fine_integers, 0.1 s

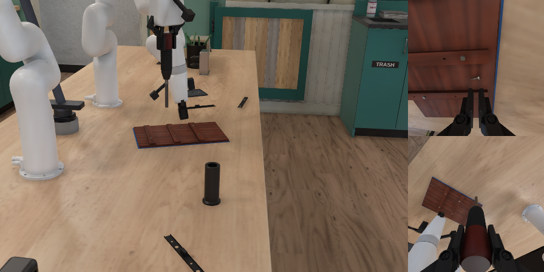R 403 -162 364, 0 1 -100, -64 -77 0, 34. L 420 80 65, 16 1 -99, -27 96 -4, 7. Camera 629 -1479 593, -8 93 -37, 100 9 2
40266,-16182,36388,-29493,10653,85,3431,41999,8031,6498,-4049,29542,-248,711

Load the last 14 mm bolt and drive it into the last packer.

40268,-16178,36508,-29493,10654,79,0,41789,8125,7399,1013,29932,-670,850
